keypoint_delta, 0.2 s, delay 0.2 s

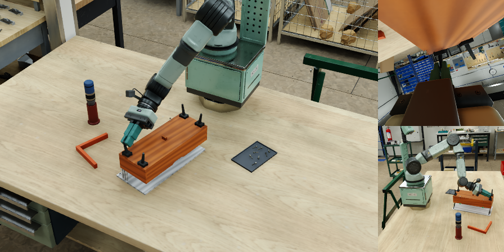R -201 1078 1331, -44 45 -78, 81 -18 -56, 7. Camera 1239, 0 61 80, 100 0 0

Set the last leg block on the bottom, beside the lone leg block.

R500500503506500496495503504
